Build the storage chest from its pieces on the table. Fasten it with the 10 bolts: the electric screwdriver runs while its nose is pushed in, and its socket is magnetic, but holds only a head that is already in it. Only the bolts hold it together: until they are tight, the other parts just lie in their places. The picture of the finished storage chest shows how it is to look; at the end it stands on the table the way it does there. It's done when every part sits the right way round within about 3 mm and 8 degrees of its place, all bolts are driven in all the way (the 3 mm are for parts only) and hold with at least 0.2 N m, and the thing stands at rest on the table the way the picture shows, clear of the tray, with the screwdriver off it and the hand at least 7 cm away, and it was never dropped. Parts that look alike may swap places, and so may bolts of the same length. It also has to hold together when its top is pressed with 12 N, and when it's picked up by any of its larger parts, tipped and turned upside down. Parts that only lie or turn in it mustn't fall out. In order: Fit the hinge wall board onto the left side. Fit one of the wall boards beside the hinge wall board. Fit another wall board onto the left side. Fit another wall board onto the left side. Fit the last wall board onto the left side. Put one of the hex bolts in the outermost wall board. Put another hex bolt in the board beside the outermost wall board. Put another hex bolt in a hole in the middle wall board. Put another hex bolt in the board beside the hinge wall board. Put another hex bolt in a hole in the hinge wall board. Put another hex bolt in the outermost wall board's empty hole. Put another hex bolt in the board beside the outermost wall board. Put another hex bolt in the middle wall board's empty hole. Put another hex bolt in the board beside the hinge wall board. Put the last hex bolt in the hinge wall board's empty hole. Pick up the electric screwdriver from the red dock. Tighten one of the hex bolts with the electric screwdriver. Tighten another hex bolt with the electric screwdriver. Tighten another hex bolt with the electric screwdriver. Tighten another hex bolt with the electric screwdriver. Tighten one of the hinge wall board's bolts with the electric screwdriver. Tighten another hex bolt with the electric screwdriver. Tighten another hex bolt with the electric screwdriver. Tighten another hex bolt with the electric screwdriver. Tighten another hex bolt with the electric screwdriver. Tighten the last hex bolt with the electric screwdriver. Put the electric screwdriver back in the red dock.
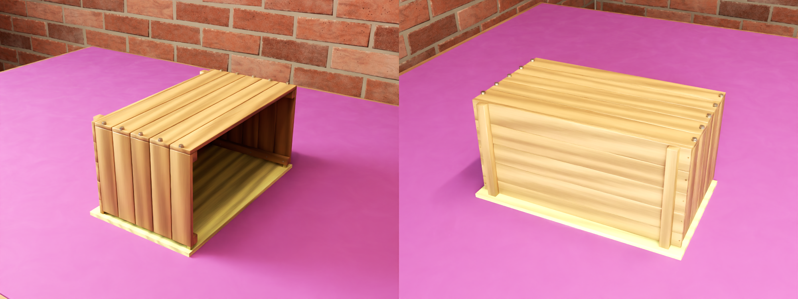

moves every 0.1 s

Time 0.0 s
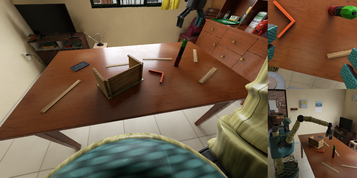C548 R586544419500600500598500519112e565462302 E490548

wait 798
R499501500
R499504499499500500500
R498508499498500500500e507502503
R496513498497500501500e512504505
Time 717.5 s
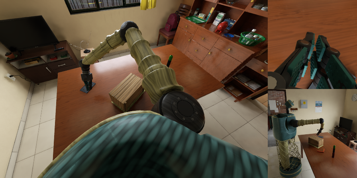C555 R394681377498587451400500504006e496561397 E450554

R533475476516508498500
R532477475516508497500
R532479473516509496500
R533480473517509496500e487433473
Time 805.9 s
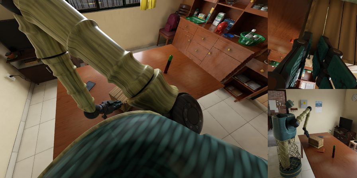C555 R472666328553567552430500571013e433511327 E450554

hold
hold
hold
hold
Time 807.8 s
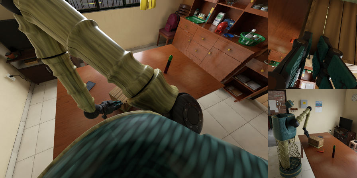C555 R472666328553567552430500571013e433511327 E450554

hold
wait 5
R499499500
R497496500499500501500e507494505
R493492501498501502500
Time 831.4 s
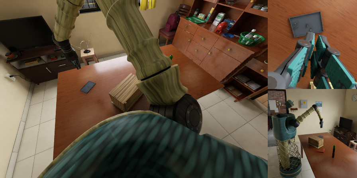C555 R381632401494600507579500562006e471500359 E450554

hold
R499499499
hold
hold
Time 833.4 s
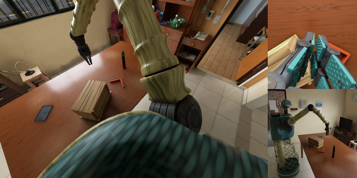C555 R400632414495600507586501552006e481496364 E450554

R465500480501495500500 B494500473
R460501475500494500500 B497500487
R459500475500494499500
R466501478500495499500
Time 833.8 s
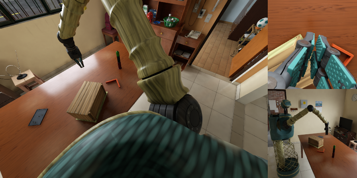C555 R385632404495600507581500559006e474499361 E450554

R478499485
R491499492500499501500
R496500497500499501500
hold
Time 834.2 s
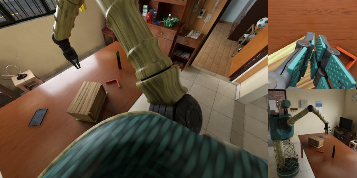C555 R380632401495600507580500561006e470500358 E450554

R498500498
hold
R501499500
R500500500
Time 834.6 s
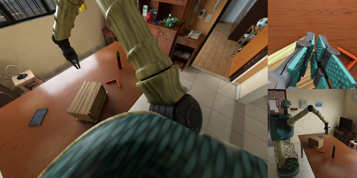C555 R380631401495600507580500561006e470500358 E450554

R499500499
hold
hold
hold
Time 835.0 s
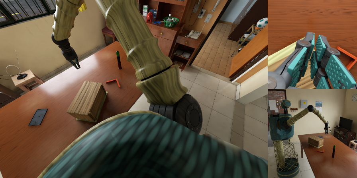C555 R380631401495600507580500561006e470500358 E450554

hold
R500500500
hold
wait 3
E508500
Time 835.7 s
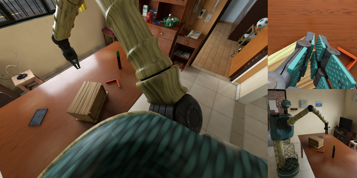C555 R380631401495600506580500561006e470500358 E451554

E532500
E565500
E594500
E606500
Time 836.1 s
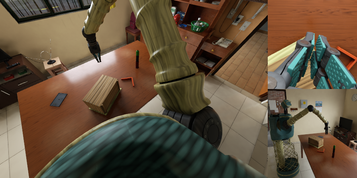C555 R433631428496600508593500536006e507500362 E466554

E597500
E568500
hold
hold
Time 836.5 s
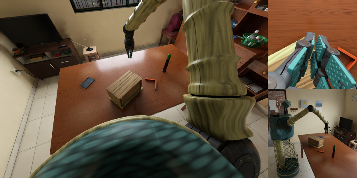C555 R492631439499600508600500508006e545500355 E483554

hold
hold
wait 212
R500501499499501500500
R501503499497503500500
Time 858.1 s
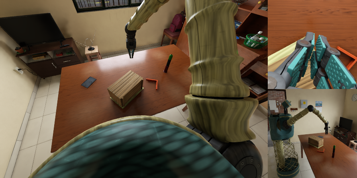C555 R494631439499600508600500507006e546500355 E483554

R502507498494506500500
R503510498492509500500
R504513497490511500500
R505515497488513501500
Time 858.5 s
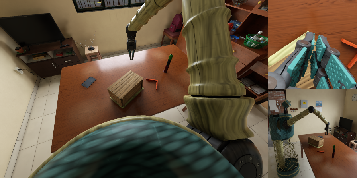C555 R496636438499600497600501494006e547505359 E483554

R505516496487514502500
R505517496487514502500
R506517496488514503500
R507517496488514504500
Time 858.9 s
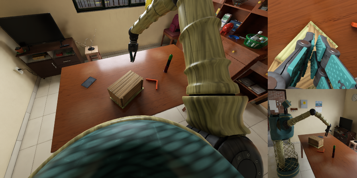C555 R498643437493597478596501473006e550515364 E483554

R507516495488514504500
R507517494488514505500
R506517495489514506500
R505518495489514506500
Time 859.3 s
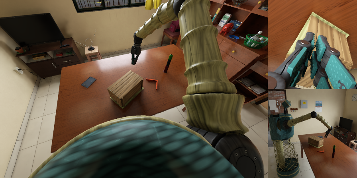C555 R501650435481591465589501454006e556526369 E483554

R504517495489513506500
R504516495490512507500e523524507
R502515495493510506500
R500514495495508504500
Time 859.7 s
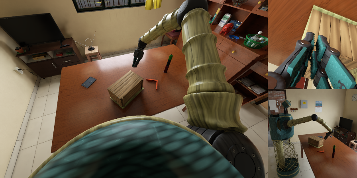C555 R503658433466583457579500439006e564536372 E484554

R498510496497505502500
R498506498
R499502499500501501500
hold
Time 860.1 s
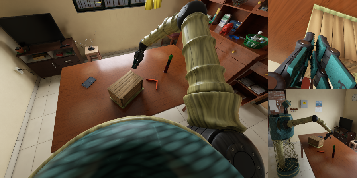C555 R502661432462581456576500435006e566539373 E484554

hold
hold
hold
hold
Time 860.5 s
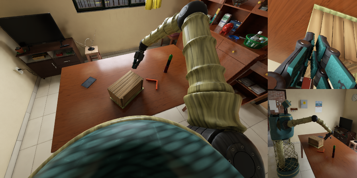C555 R502661432462581456576500435006e566539373 E484554

hold
hold
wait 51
R499500499
R497501497
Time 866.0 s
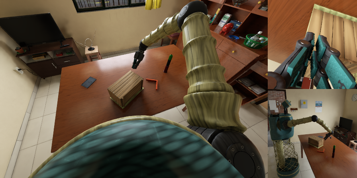C555 R502661432462581456576500435006e566539373 E483554

R496502495
R495502493
R494503492
R495503493
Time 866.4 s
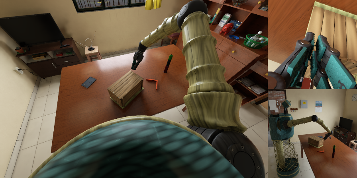C555 R500662429462581456576500435006e566538373 E483554

R496504495
R498503498
R499503499
R500502500
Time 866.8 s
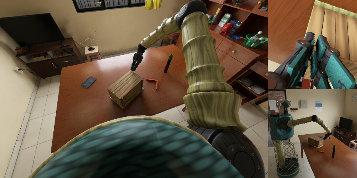C555 R499664428462581456576500435006e565539373 E483554

hold
R500501500
hold
hold
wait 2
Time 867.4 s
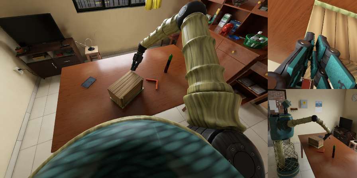C555 R499664428461581456576500435006e565539373 E483554

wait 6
R499501499
R499500499
hold
R498500499
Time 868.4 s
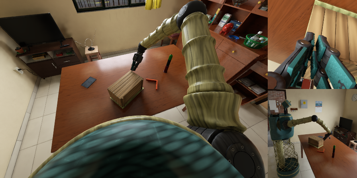C555 R499664428461581456576500435006e565539373 E483554

hold
R499501499
R500501499
R500501499
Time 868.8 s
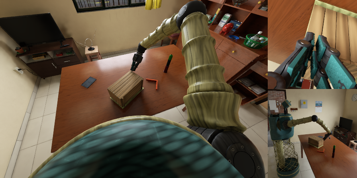C555 R499665427462581456576500435006e565539373 E483554

hold
hold
hold
hold
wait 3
